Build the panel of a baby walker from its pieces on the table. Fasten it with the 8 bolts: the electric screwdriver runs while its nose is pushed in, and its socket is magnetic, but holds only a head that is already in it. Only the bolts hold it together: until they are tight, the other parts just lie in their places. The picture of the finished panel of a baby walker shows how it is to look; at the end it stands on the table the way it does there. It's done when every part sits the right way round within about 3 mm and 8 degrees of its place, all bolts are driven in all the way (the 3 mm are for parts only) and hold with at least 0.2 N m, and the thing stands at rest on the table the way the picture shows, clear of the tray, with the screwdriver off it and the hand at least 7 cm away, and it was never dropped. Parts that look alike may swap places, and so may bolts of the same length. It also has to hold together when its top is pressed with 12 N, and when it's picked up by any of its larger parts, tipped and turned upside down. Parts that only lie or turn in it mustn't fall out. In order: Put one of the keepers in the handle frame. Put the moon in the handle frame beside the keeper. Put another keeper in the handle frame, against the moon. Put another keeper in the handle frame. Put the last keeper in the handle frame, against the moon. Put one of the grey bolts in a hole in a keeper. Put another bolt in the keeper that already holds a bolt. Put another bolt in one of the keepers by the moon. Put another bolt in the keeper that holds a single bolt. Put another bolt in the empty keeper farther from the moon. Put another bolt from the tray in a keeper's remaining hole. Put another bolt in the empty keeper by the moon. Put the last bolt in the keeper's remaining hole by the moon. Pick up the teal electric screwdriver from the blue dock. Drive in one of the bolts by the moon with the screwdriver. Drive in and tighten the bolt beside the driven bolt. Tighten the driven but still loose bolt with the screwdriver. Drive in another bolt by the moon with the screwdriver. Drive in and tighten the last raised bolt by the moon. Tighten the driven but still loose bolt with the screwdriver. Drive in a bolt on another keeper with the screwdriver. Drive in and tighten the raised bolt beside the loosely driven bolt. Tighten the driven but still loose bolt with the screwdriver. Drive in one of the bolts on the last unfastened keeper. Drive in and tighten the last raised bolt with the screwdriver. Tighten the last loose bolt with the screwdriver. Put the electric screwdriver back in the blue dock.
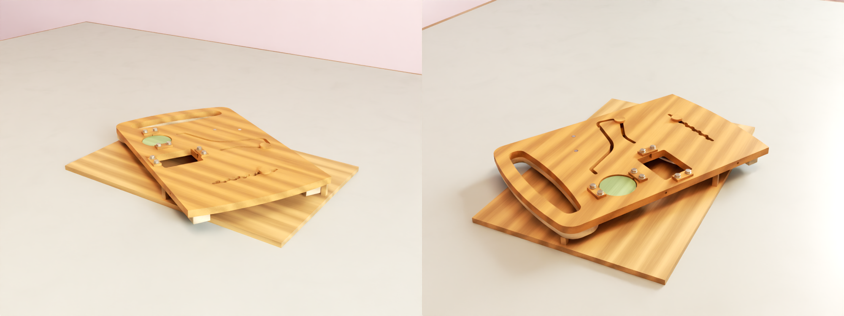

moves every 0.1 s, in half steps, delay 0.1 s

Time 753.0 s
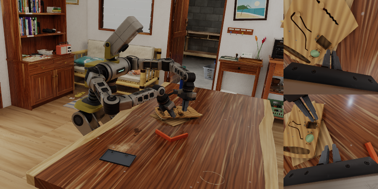C518 R557645613550581531553499415011e470612557 L577645636495600495571500429006e551586706

R425500424489558535500
R425500424494558536500
R424500422498556536500
R426498421500556535500
R426496421504558533500
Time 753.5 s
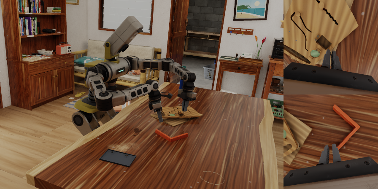C518 R536645589528596499497500400011e462606551 L577645636495600495571500429006e551586706

R427498423507558532500
R429502424508558529500
R429502428512558527500
R427500427515558524500
R425500424516558521500
